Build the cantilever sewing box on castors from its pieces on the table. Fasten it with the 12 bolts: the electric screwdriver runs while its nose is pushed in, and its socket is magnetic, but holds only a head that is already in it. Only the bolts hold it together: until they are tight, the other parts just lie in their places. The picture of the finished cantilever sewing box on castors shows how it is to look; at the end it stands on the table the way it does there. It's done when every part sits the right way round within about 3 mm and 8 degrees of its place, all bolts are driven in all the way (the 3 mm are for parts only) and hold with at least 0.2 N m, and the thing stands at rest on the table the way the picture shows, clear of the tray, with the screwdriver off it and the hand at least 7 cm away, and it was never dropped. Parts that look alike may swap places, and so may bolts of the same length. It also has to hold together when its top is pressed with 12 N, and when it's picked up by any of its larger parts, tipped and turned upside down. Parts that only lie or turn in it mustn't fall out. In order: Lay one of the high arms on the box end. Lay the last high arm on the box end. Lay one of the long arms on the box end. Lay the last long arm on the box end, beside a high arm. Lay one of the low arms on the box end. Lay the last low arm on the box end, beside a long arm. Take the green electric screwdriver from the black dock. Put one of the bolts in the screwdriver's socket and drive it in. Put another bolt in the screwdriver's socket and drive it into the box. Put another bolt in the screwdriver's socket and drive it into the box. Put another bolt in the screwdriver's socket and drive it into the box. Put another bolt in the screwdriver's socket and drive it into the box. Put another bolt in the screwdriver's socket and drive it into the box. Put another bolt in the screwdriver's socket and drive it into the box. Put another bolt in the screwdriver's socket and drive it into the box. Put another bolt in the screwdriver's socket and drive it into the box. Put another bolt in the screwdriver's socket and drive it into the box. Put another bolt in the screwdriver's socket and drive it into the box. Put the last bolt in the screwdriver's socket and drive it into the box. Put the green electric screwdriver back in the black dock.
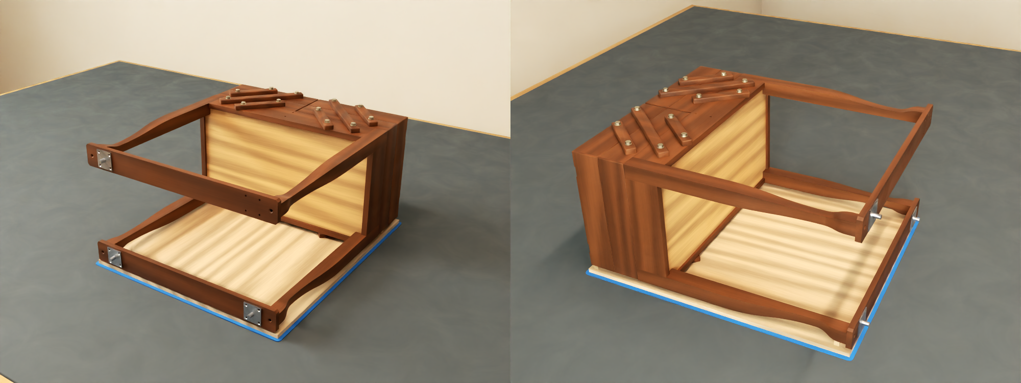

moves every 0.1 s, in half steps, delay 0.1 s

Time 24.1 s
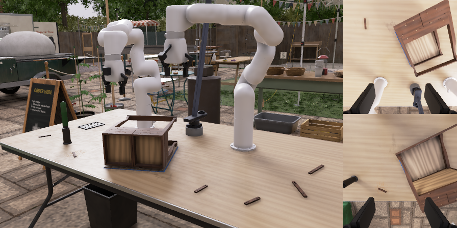C513 R434564626500600501580501440089e444497733 L509541592501600500420501560089e609498617

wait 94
L500500500500500500460
L500504496500496500460
L503508490500490500460
L507520478500478500460
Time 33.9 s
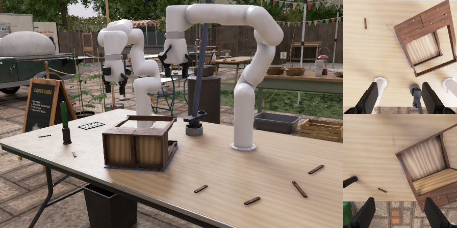C513 R434564626500600501580500440089e444497733 L509542592501600500419501559076e609498617

L508530466500464500461
L513544453500446500500
L515554441500432500500
L520562429500420500500
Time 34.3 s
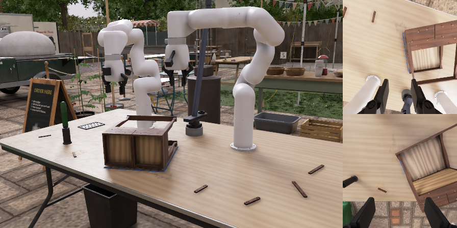C513 R434564626500600501580500440089e444497733 L511549584502600501405501532039e610498619

L520566427500414500500
L522570425500412500500
L523572423498412500500
L521570421498412502500
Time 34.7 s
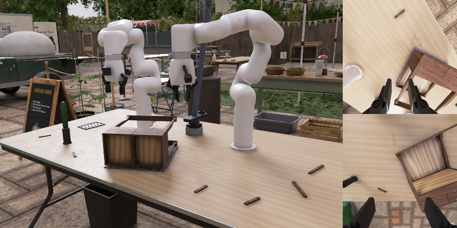C513 R434564626500600501580500440089e444497733 L515563569502600502405502470032e607498621

L521570421498412502500
L523572419498410502500
L523574419498410500500
L523572419500410500500
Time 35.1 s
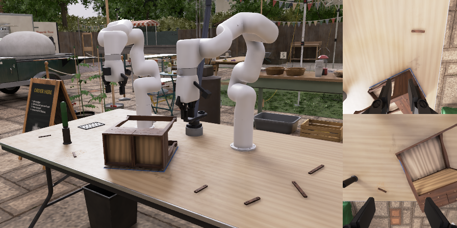C513 R434564626500600501580501440089e444497733 L519577552500600502441502419032e599496621

L521570421500410502500
L521566421498412502500
L521572419498410500500
L521570421498412500500
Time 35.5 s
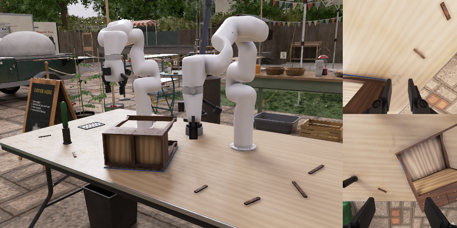C513 R434564626500600501580501440089e444497733 L524592536500600502502502400032e586496616

L521570423498412500500
L518568429498420502500e426526462
L516568439498432502500
L509566456498452500500
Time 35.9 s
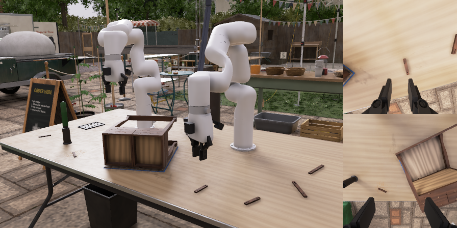C513 R434564626500600501580500440089e444497733 L528607520499600502559502419032e570500608

L506568472498472500500
L501560488498488500500
L498542498
L498522500498500502500
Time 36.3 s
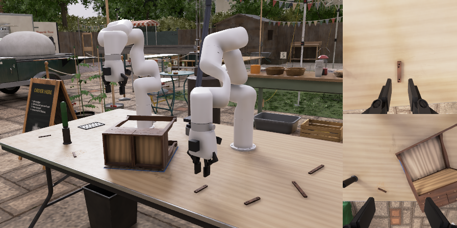C513 R434564626500600501580500440089e444497733 L529619515499600501573501432033e560506602

L498510502
hold
L498500500
hold
hold
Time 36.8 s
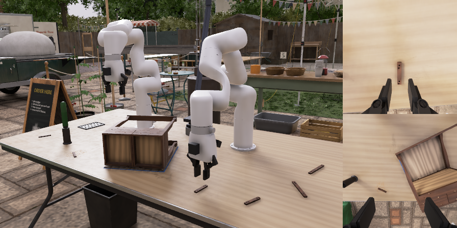C513 R434564626500600501580500440089e444497733 L529621515499600500573501431032e559507601

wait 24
L498502500500500500494
L494510496
L489522489
L483536483500500500504
L481544481500502500514
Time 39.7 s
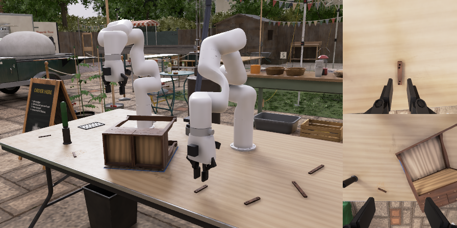C513 R434564626500600501580501440089e444497733 L528624514499600500573501431026e558508599

L485542489
L494530494
L498516498
L498508498498500500490
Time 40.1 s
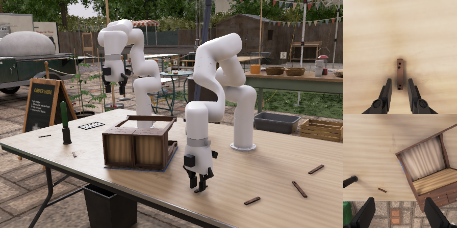C513 R434564625500600501580501440089e444497733 L525632512499600501572501431037e553513595

hold
L502504500
L500502500
hold
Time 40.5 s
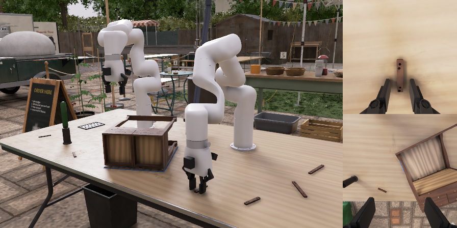C513 R434564626500600501580500440089e444497733 L525633511499600500572501431033e552514595

hold
L500500500500500500474
hold
hold
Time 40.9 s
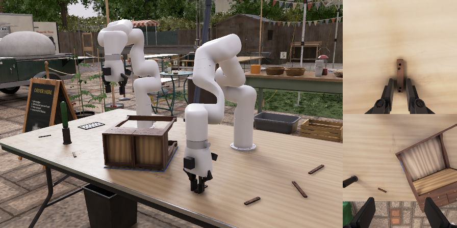C513 R434564626500600501580501440089e444497733 L525633511499600500572501431025e552514595

hold
hold
hold
hold
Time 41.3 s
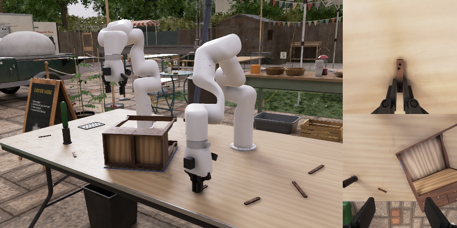C513 R434564626500600501580501440089e444497733 L525633511499600500572501431011e552514595

hold
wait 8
R502500500498502498460 L500494500
R504500496494508494460 L500484500
R508498492491520483460 L498464502502500502500
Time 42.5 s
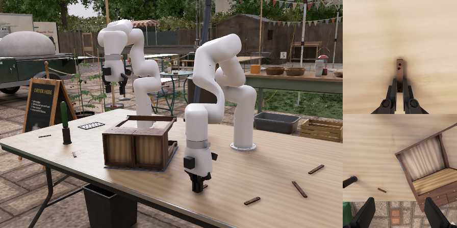C513 R434564625501600500579499439089e444497733 L525632512499600500572501431011e552514595

R515498489486532471500 L495444510504504504500
R519496485480544459460 L485426523505512510500
R523494483477552449460 L469426546513522519500
R527494482479556443466 L458432566518530527500
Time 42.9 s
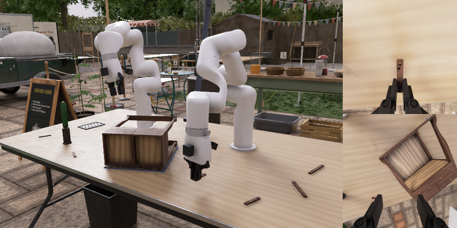C513 R437564623521597486559476423061e442498737 L523620515494600503568506427011e558509598

R529494480484554437500 L454434573520534533500
R527492480490550433500 L454434573518534537500
R523490479492548429500 L451436579516534539500
R525490481496542428500 L451436577514534541500
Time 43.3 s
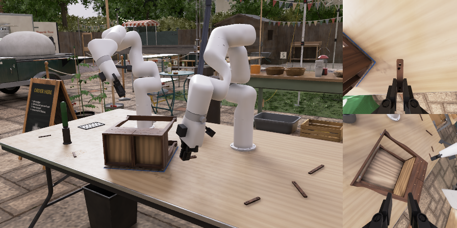C513 R443562619551578464510452413032e437501745 L513606530473594519544530415011e569502604

R527492482500538424500e453524515 L451436577514534543500
R527492482505534422500 L450436575511532545500
R527492482507530420500 L447436579509532547500
R525490481507524420500 L449436577507530547500
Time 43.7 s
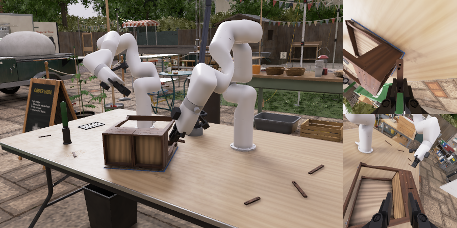C513 R448561615573545448463462415032e429506747 L503593546453581535512545411011e577498610

R525490481509516420500 L449434577505528548500
R529492478508510428500 L449434579503526550500
R540494470507506446500 L451436579503524550500
R544498471506504468500 L451436577501520550500
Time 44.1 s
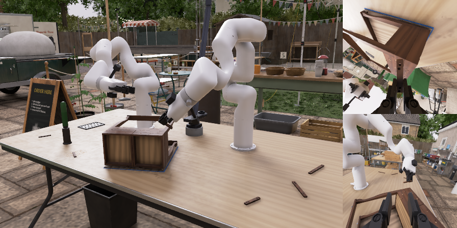C513 R455559611581507441442493419032e416512744 L493580562437561547479545413011e583497615

R538498474503502486500 L449434577501518552500
R523500483 L451434577499516554500
L451432581497516554500
R502500498 L453434579497512554500
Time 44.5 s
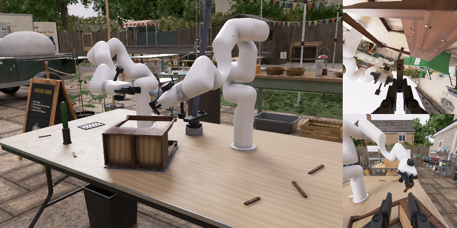C513 R461559606580500440440501420032e411514738 L483566578425536556453531417011e587496619

L454436575497508554500
L458444570497506550500
L462450560496504542500
L473462545496502532500
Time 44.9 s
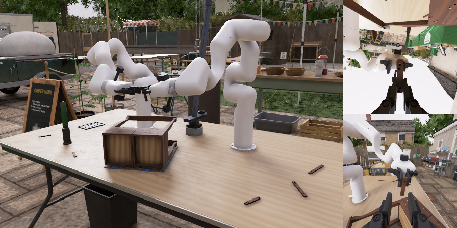C513 R461559606580500440440500420032e411514738 L474553593421510560441509420011e590496622

L480472533499500522500
L491486514499498512500
L496494508500500506500
hold
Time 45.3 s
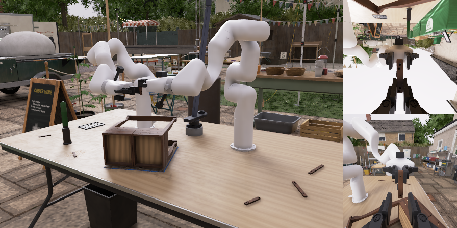C513 R461559606580500440440500420032e411514738 L471548599420500560440499420011e591496622

hold
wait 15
R502500500500500500490
R508500494
R517500489e491506485
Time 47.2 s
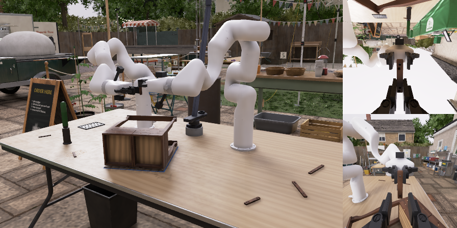C513 R461559606580500440440500420032e411514738 L471548599420499560440499420011e590496622

R519500485
R517500485
R513500491
hold
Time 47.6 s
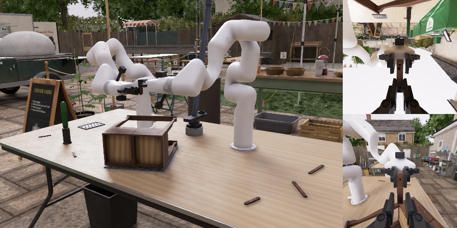C513 R465559603580500441441500420022e409515734 L471548599420499560440499420011e590496622

hold
R500500500500500500478
hold
hold
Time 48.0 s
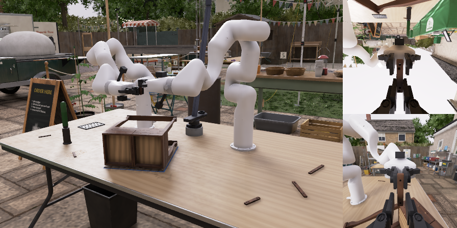C513 R466559603580500440440500420021e409514734 L471548599420499560440499420011e590496622

hold
hold
hold
hold
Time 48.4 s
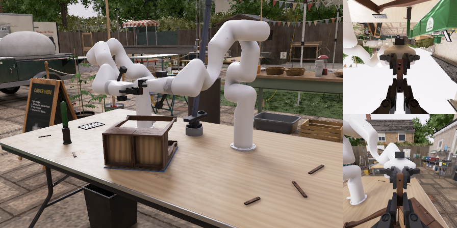C513 R465559603580500440440500420011e409514734 L471548599420499560440499420011e590496622

hold
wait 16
L500500500500500500515
hold
hold
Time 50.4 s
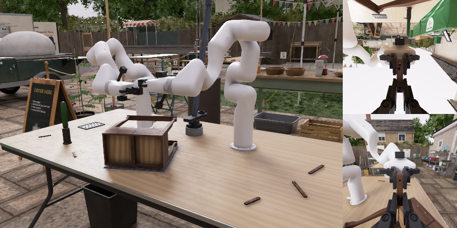C513 R465559603580500440440500420011e409514734 L471548599420499560440500420011e590496622

hold
hold
L500500500
L504500496
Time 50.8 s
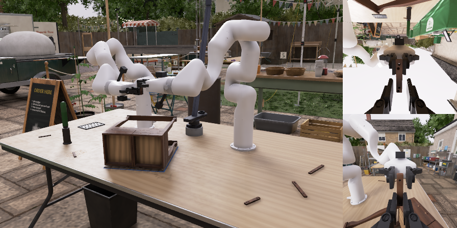C513 R466559603580500440440500420011e409514734 L471548599420499560440499420026e590496622

L515498489
R496500504 L534500474
R487500509 L555504457500500498500
R481502511500500506500 L568512442501500490506e516500493
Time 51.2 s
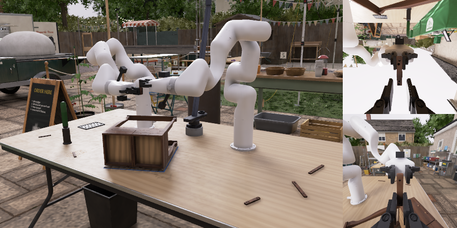C513 R465559603580500440440500420011e409514734 L474548597420499560440499420026e592496623

R482508505499498518500 L574520430499500482500
R492514494498496534500 L577530422500500472500
R503520478497494550500 L573542420500500462500
R512526469498492564500 L571550420501498456500
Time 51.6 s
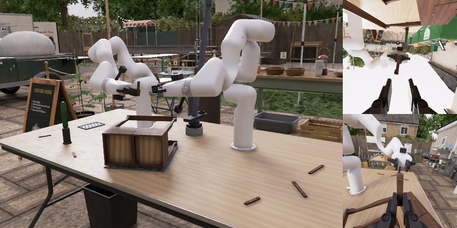C513 R462561604580513441442490419011e413512736 L490553582421511560441508420032e594496622

R516530463498486574500 L573554418501494454500
R514532463500482574500 L571552422499492454500
R516530459502476574500 L571554418499490452500
R516532461504472572500 L569552420497490454500
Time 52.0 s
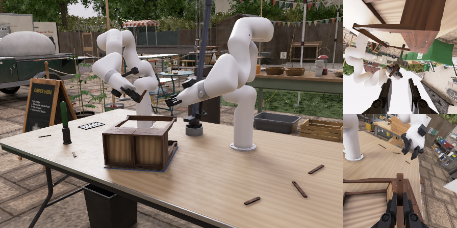C513 R465567596569552450465464414011e430501727 L505564565425536556451526417032e592496619

R516530461506468570500 L569552422497488454500
R514532461510464569500 L571550418497486454500
R512528461512460567500 L571550418495484456500
R514528463516456563500 L569552420495482456500
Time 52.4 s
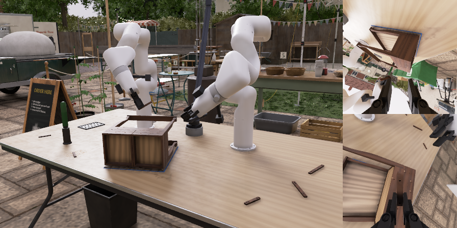C513 R467573587545583468507461408011e455497711 L520575548436559548470538413032e588496614

R512530463521456559500 L571550420492480457500
R514534465525456556500 L573552420492480457500
R512540469525460548500 L571552420490480459500
R508546474522468535500 L571554418490478457500
